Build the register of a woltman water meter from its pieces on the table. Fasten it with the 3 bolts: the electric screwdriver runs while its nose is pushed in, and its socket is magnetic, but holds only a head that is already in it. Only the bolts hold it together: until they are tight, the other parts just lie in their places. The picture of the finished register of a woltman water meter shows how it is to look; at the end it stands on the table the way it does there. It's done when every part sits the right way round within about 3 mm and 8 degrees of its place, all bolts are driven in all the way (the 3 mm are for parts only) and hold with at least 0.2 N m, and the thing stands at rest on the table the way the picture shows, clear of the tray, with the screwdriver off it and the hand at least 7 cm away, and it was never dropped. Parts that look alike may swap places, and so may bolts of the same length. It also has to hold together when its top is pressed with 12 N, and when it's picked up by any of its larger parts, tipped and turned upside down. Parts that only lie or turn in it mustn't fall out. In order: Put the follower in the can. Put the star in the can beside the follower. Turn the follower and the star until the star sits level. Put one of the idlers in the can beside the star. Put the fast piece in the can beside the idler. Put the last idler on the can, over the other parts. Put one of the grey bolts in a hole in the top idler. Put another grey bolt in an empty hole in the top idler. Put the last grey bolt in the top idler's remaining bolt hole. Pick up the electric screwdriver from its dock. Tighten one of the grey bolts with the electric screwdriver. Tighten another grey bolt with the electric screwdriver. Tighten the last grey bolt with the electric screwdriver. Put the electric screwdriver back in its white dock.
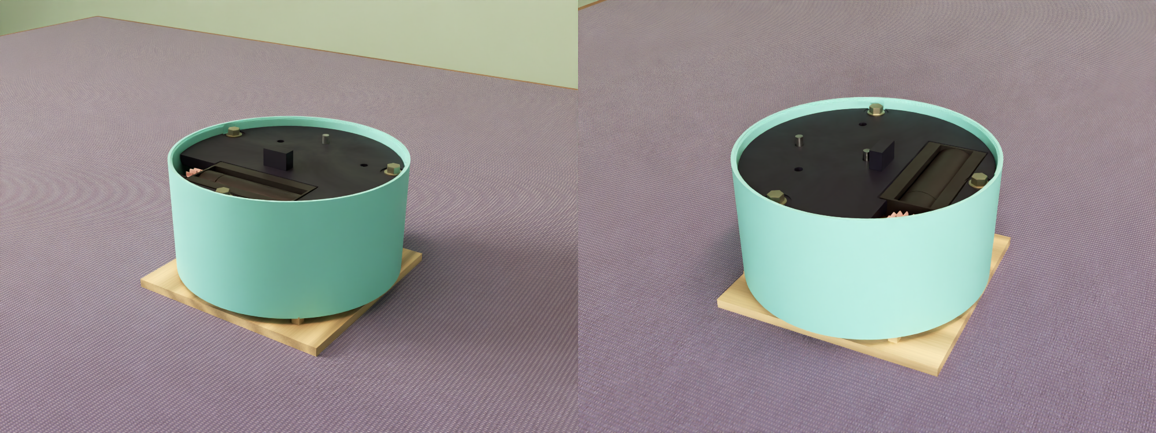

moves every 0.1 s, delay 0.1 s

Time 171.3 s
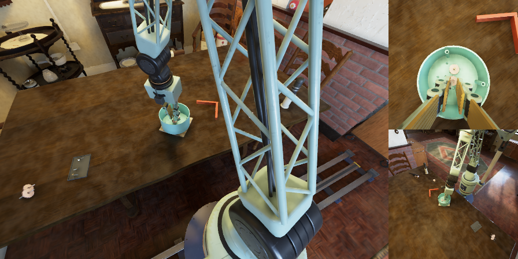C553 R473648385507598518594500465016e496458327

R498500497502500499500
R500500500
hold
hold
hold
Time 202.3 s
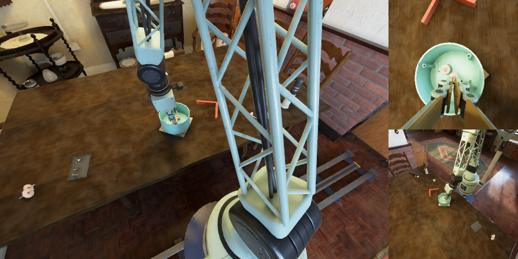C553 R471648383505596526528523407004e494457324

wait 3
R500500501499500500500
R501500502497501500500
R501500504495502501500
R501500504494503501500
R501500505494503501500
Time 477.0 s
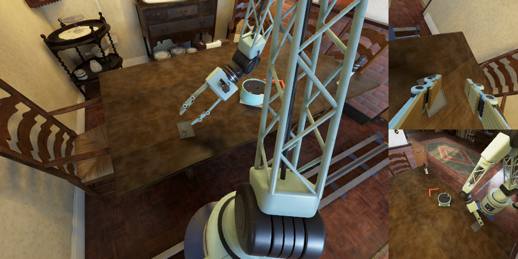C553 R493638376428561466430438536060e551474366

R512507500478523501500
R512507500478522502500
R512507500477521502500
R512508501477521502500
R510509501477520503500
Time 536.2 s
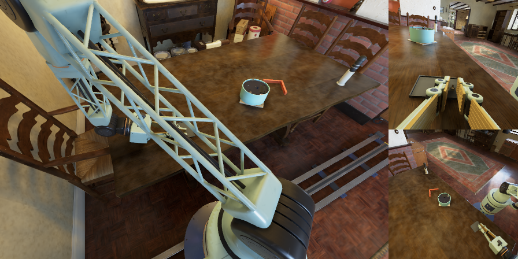C553 R483661368593535512513499401019e426517341

R501501500
hold
hold
R501501500500500501490
hold
R501500499500500500500
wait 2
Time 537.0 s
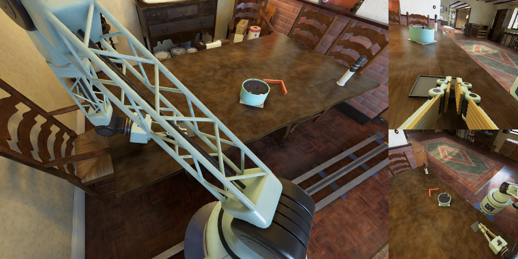C553 R483662368593535512514500401011e427517341

hold
hold
R500500500
R500500502
R499500503
R499500504
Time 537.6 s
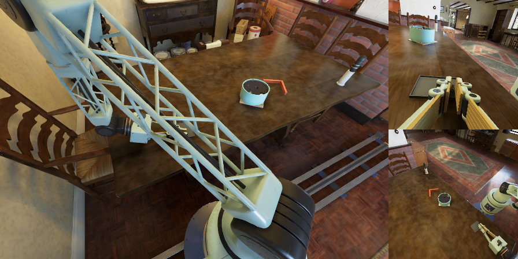C553 R483662368593535513514500401011e427517342

R499500503
R500500504
hold
R500501501500500500506
R499500500
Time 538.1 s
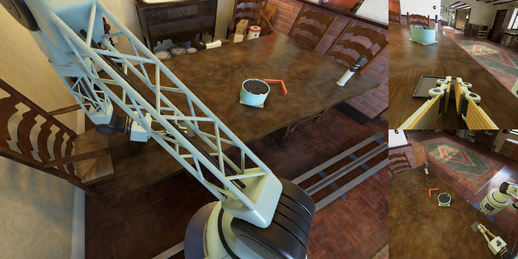C553 R483662370593535512513499401011e427517343

hold
R500500500
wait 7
R499500500
R497500499
R497500499
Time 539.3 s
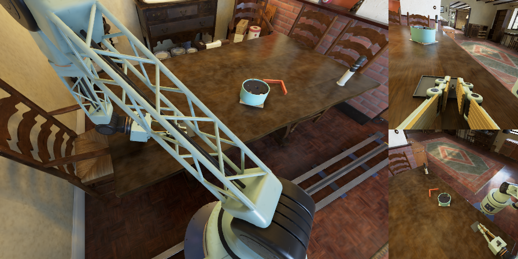C553 R483662370593535512513499401017e427517343

R499501500
R501502501
R502502500
R502502500
R503502500
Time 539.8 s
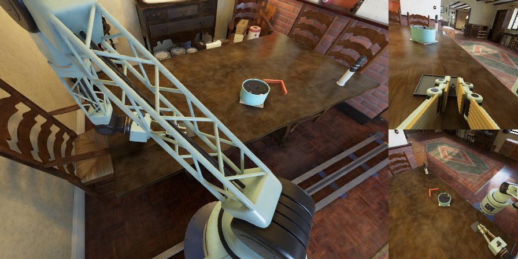C553 R482662370593535512513499401017e427518343

R500500500
hold
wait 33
R501500500
R502500500500501500500
hold
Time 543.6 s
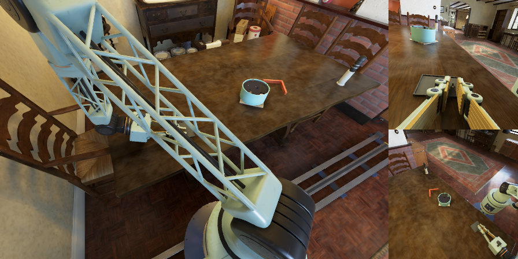C553 R483662370593535512513499401017e427518343

R501500500500501500490
hold
hold
R500501500
hold
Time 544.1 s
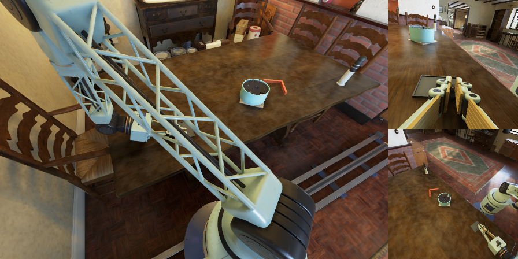C553 R483662370593535511512500401011e427518343

R500501500500500500496
R500501500500500500504
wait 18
R500500500500499501490
R500499500
R500496500500500500500
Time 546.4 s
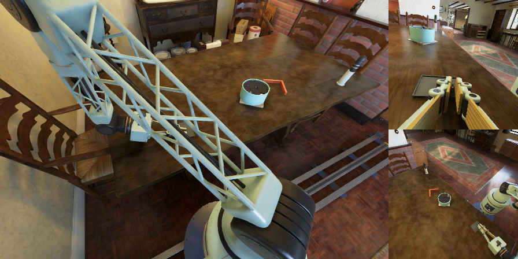C553 R483662370593535512513500401011e427518343

R502491501501502500500
R505486503503504501500
R511482506505506504500
R516480510508510505500
R524480514512515507500
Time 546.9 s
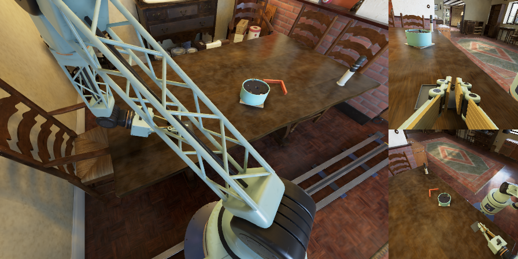C553 R486655371592538508506506400011e432511344

R528482517515519508500
R533482519517521508500
R534483521518522508500
R535485520519522508500
R535486519520523507500
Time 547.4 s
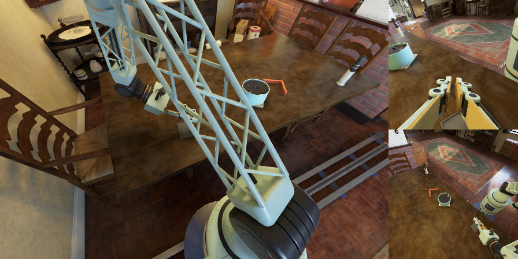C553 R501647380585551490471530409011e459494354

R535486518520524506500
R534486518520524505500
R534485518519524505500
R534485518519524504500
R534487519519525503500
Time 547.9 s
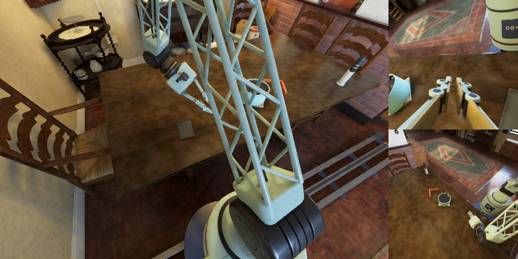C553 R521639390568569474429552452011e488480359

R533489520519525502500
R534491520518525502500
R536491519518525502500
R536492521518526501500
R535492523517526500500
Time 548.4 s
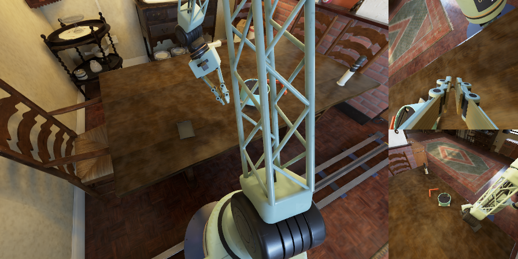C553 R539633401550581470417555510011e513471358

R535493523517526500500
R536493522517526500500
R537494522517527500500
R537495524516527499500
R538496524515527499500
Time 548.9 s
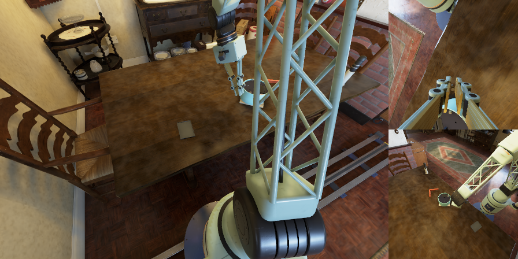C553 R556630412536589473433545559011e533467356

R539496523516527499500
R540498523516528499500
R540500523515528499500
R541502524514528499500
R541502524514528499500
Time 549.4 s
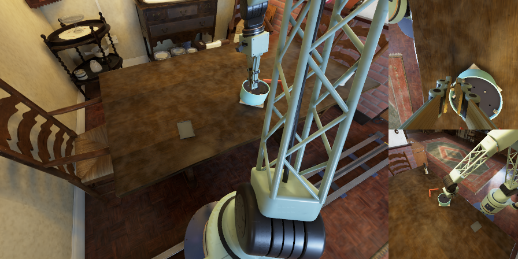C553 R579629426523596482481522596011e550466355

R539504522514526499500
R536506519512524499500
R531509516510520499500
R526512514508515499500
R518513508505509499500
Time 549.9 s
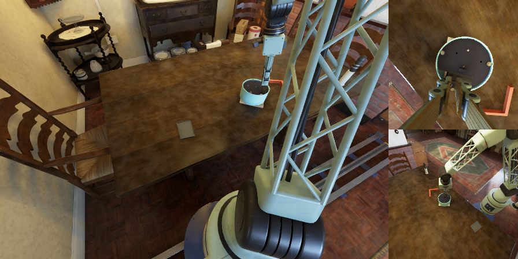C553 R598632437517598492526504597011e563469357

R511512503503505499500
R505510501502502499500
R502508500
R501505500
hold
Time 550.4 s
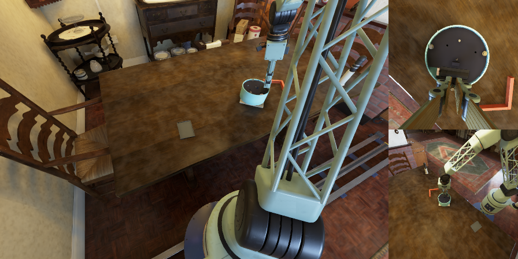C553 R603638438517598495533500595011e568472360

hold
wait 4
R500500500500500501500
hold
hold
hold
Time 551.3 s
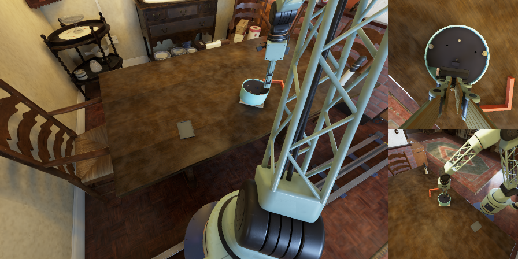C553 R603638439516599495532500595011e568472360

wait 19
R500500499501500499500
R500500499502500498500
R500501500503500498500
R500502500
R500503500
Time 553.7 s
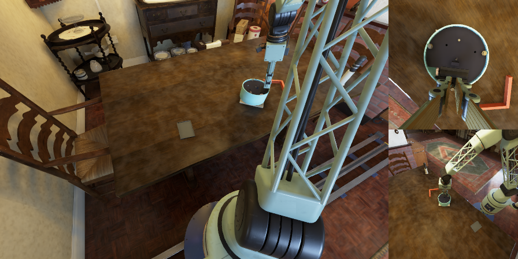C553 R603638439518598498532496595011e567471359

R501503501
R501503501
R500503500
hold
R501501500
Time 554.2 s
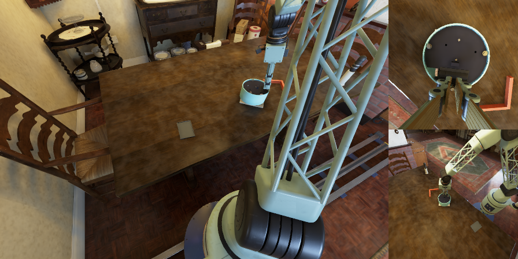C553 R604640439518598498533496594011e567472360

R501501500
hold
R500501500
R500501500
hold
R500501500
